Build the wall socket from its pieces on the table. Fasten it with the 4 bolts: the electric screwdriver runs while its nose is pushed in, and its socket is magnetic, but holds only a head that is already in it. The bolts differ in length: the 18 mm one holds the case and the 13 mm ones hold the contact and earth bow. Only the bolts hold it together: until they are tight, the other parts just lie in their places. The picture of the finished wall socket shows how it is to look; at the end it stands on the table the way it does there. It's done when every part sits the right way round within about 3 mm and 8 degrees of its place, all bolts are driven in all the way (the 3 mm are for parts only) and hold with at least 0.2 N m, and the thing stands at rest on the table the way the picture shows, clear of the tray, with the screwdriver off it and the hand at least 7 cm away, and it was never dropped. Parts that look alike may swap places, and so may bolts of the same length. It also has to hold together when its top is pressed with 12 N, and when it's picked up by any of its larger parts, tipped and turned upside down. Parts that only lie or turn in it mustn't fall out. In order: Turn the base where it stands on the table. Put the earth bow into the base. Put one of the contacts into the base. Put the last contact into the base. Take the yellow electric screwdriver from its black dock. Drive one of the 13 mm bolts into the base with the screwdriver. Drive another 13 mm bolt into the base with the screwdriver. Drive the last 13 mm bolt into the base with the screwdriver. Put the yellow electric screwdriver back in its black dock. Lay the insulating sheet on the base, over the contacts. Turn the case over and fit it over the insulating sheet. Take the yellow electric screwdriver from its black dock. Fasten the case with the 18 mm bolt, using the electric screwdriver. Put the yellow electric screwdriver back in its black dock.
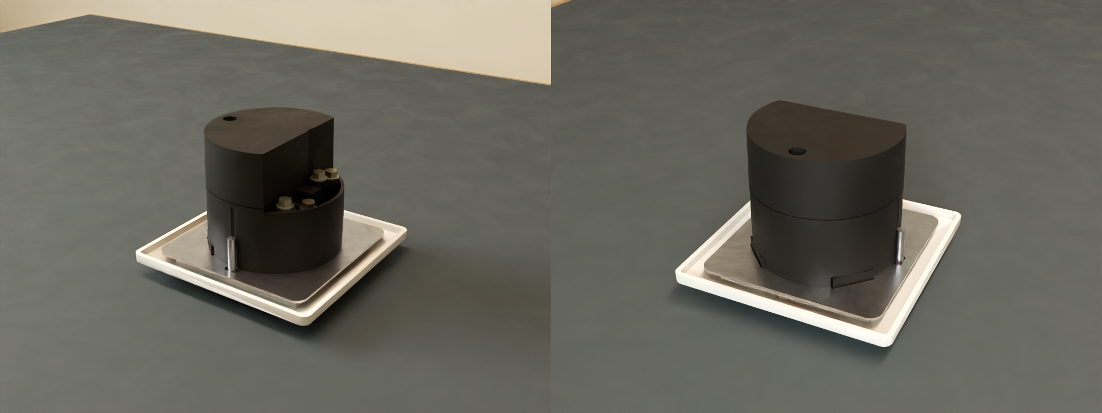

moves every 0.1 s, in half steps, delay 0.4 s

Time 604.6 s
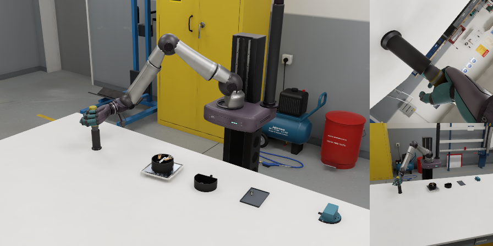C523 R384684698400508497504513401037t528517627i521573626m504565618r489548608l477538590e484600724

hold
hold
hold
hold
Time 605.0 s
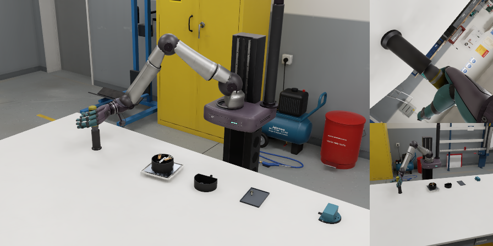C523 R384684698400508497504514401096t516490623i521605624m504601625r488598623l472600605e484600724

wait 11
R503498503
R507498504
R518498504
R534498505
R554494502
R571492501
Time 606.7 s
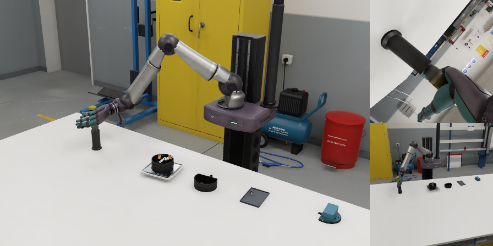C523 R384684698400508497504514401096t515488623i521605624m504606626r487607622l472602603e484600724

R583490499
R593488498
R590480489500498500500
R581468475500496497500
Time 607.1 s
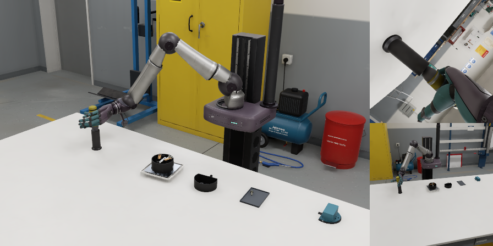C523 R388684699400508497504514401096t515488623i521605624m504606626r487607622l472602603e485598724

R564454453498492493500
R546442431498488490500
R533434410497486489500
R526430398497484486500
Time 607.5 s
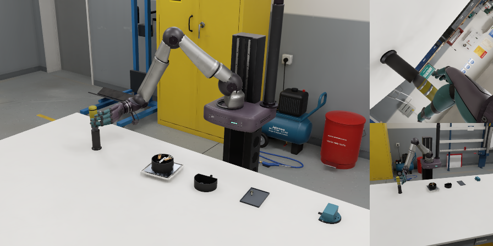C523 R401682699400508497504514401096t515488623i521605624m504606626r487607622l472602603e491592723

R524432388497482486500
R527436382498482484500e552462486
R530442382498482484500
R534444380498482482500
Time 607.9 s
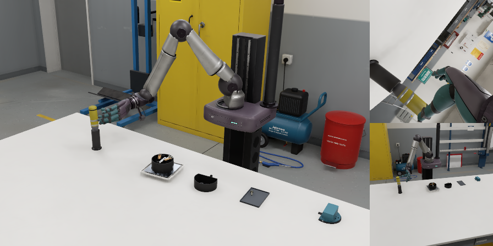C523 R409676691401512492509513401096t515488623i521605624m504606626r487607622l472602603e499583721

R538448382498482482500
R544452382500482483500
R548456383500482483500
R551460383500482483500
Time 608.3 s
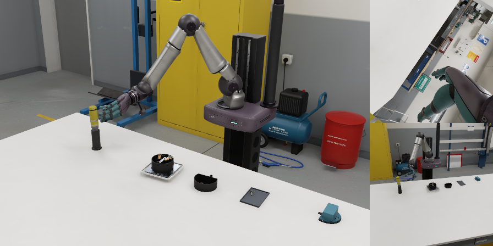C523 R414664670404521482521510403096t515488623i521605624m504606626r487607622l472602603e508577718

R555462384501482484500
R560464385501482484500
R564466387501484484500
R568468388501484484500
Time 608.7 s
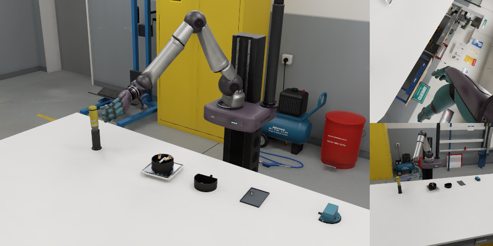C523 R421657650409530472531507405096t515488623i521605624m504606626r487607622l472602603e514573715

R574470391502484483500
R577472394504484484500
R584474395504484484500
R587478395504484484500
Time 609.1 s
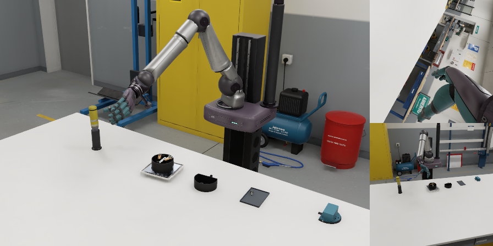C523 R430652631415538464541504409096t515488623i521605624m504606626r487607622l472602603e517572712

R591480399504484484500
R595484403505486486500
R601486409505486486500
R604488411505486486500
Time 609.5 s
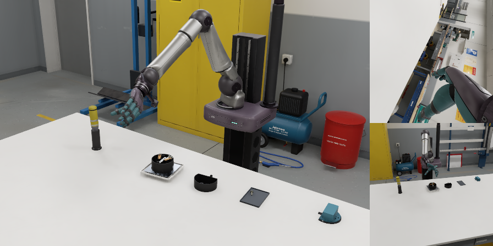C523 R440648615421545458548502412096t515488623i521605624m504606626r487607622l472602603e520571709

R607490417505486486500
R608492418505486486500
R610496422507488487500
R613498425507488487500e530506457
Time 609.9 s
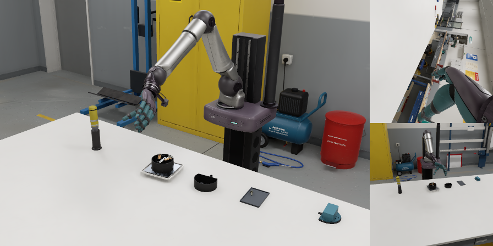C523 R457645596430554453556500417096t515488623i521605624m504606626r487607622l472602603e523571703

R616502431507488487500
R617502435507488487500
R620506441507488487500
R623508443508488488500
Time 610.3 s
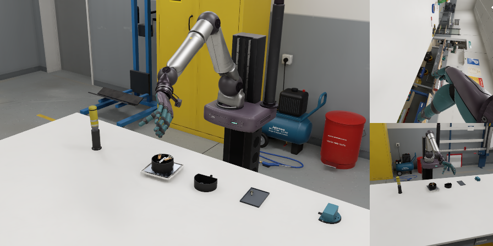C523 R473645583437560450562498421096t515488623i521605624m504606626r487607622l472602603e528572697

R625510448508488488500
R626512452508490488500
R626516457508490488500
R626516460508490488500e543514464
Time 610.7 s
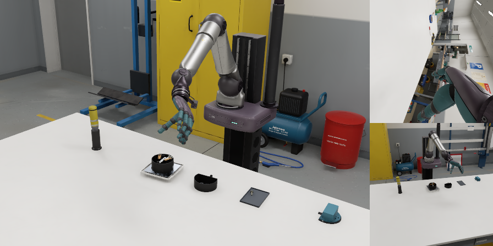C523 R494646570446567448567497426096t515488623i521605624m504606626r487607622l472602603e533573690

R628520464508490491500
R629522469508490491500
R631526473508490491500
R631524479508492491500
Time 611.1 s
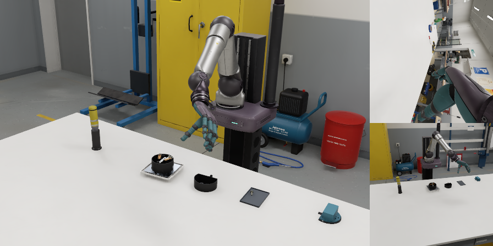C523 R515648562454573449571496430096t515488623i521605624m504606626r487607622l472602603e541574683

R631528484510492490500
R633530488511492491500e553518473
R630532494510492493500
R629536498510492493500
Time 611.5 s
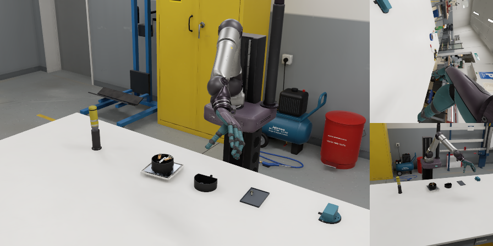C523 R536652556461577450575495434096t515488623i521605624m504606626r487607622l472602603e549577678

R627538503510494493500
R627542506510494493500
R629544510510494493500
R628546514510494493500
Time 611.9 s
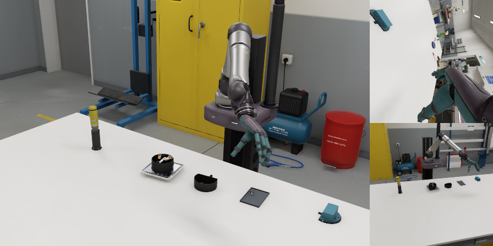C523 R558657553467582453577495437096t515488623i521605624m504606626r487607622l472602603e558579673

R626548518511494494500
R626550521510494496500e558528486
R624554524510494496500
R622556528510494496500
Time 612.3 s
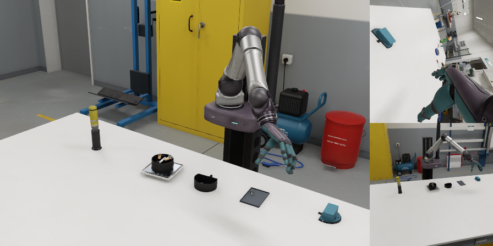C523 R576663553471585456579496439096t515488623i521605624m504606626r487607622l472602603e568582671

R620560531510496496500
R617562534510496496500
R613568538510496496500
R606572540510496496500
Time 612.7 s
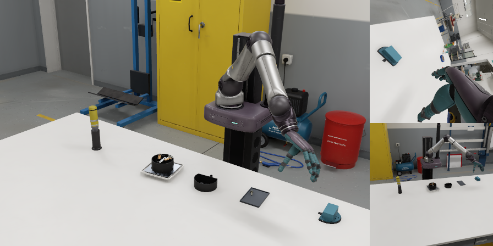C523 R597672556475589461581497441096t515488623i521605624m504606626r487607622l472602603e577587668

R594578537508496497500
R580582532506496497500
R557578524504498498500
R539570517e515540478
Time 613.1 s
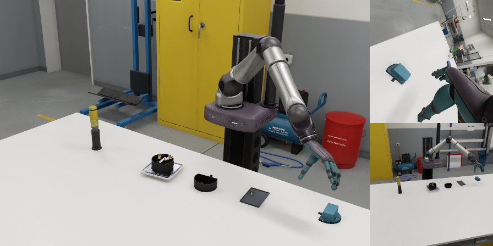C523 R619683561479592466583499444096t515488623i521605624m504606626r487607622l472602603e588592667

R521552509501500499500
R509536503501500499500
hold
hold
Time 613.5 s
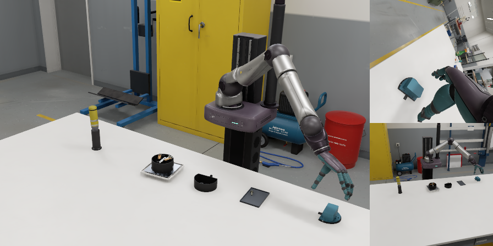C523 R632697567481593470584500445096t515488623i521605624m504606626r487607622l472602603e596599666

hold
hold
hold
hold
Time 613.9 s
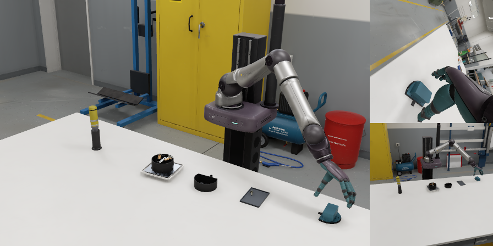C523 R635704567481594471584500445096t515488623i521605624m504606626r487607622l472602603e596603663

hold
Ri501500500r500499500
Rr500481501l500498501
Ri502501500m501500500r501451489l503467505
Ri502501500m502500500r502438460l506442488
Rr502458449l506444460
Rr502484461l504473455
Rr501498484l500496473
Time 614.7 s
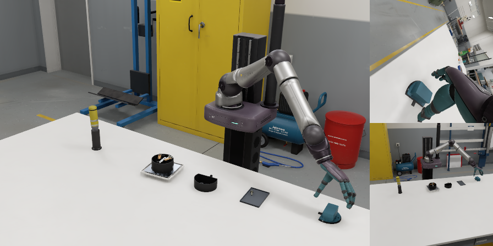C523 R635704567481594471584500445096t515488623i521605625m504606626r487601623l472602604e596603663

Rl500500491
Rr500501496l501500495
hold
Rr500500498
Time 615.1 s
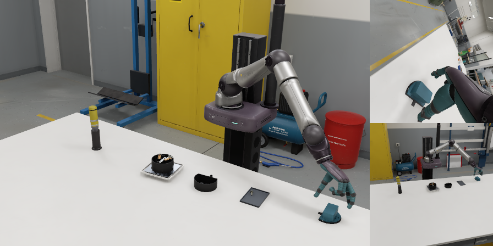C523 R635704567481594471584500445096t515488623i523605625m506606626r490540573l479538571e596603663

Rr500500499l500500499
hold
hold
hold
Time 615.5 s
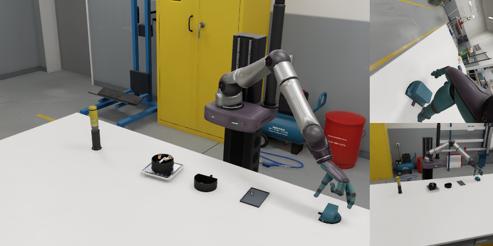C523 R635704567481594471584500445096t515488623i523605625m506606626r490540567l479539560e596603663

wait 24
R500500503t500505502i500494501m500494500
R499502501t500511502i500488501m500488500
R499506501t500510501m500489500
R497512497t500512500i501494499m500489500
R496520496t500509500i501493499m500490500
R494528492t500504500i500498500m500495500
R494532492t500504500i500497500m500496500
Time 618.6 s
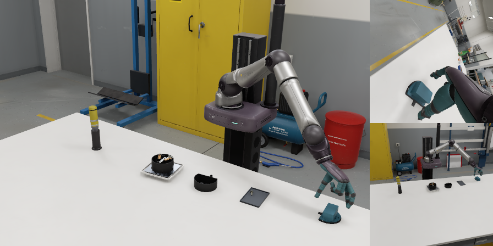C523 R635704567481594471584500445095t515491624i523600626m506603626r490540566l479539559e596604663

R494530492500500497500i500497500
R494526494i500497500
R493520496i500501500m500499500
R496512499500500500500t500508500i500498500m500495499r500500498l500500499
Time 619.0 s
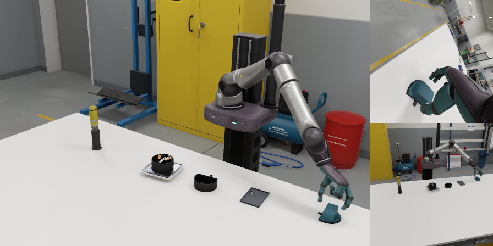C523 R635707566481594471584500445067t515505625i524588626m506587626r490540566l479539559e595606661

R497506500t501515499i499494500m500492499r500500497l501500497
Rt501516499i499492500m500492499r500500497
Rt500494500i500501500m500504501r500500502l500500501
Rm500507501r500500502
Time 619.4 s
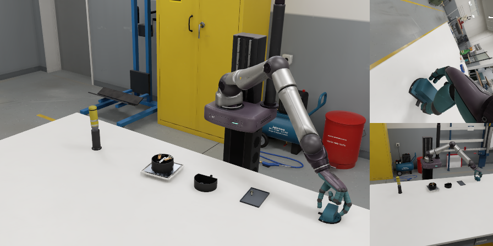C523 R634712565482594471584499445063t515508625i524586626m506586626r490540566l479539559e594609658

Rt499488500
Rr500500501l500500501
Rt500506500i500496500m500495500
Rt500506500
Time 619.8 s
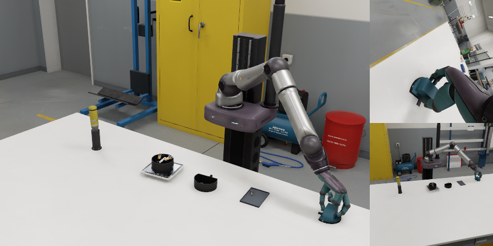C523 R634713565482594472584500445042t516522624i523580626m506578625r490540563l479539557e594610658

R500498503t500506500m500495500
Rt500504500i500495500m500495500
Rt500504500i500495500m500494500
Ri500495500m500494500
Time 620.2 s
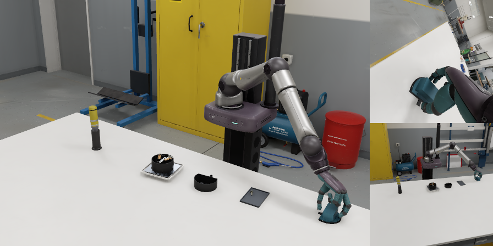C523 R634713564482594472584500445059t515510624i524584626m506584626r490540566l479539560e594610658

Rt500504500i500494500m500494500
Rt500504500i500494500m500494500
Rt500504500i500493500m500494500
Rt500504500i500493500m500500499
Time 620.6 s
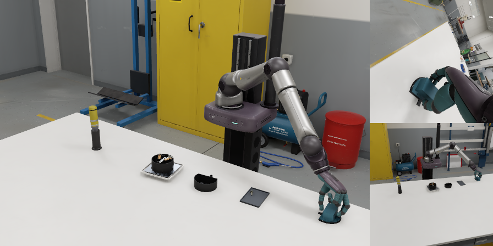C523 R634713565482594472584500445045t515517624i524578626m506577626r490540566l479539560e594610658

Rt500501499i500498499m500498499
Rt500509498i500495498m500495498r500500499l500500499
Rt501517496i499491497m500490497r500500497l501500497
Rt502523494i499489497m500489496
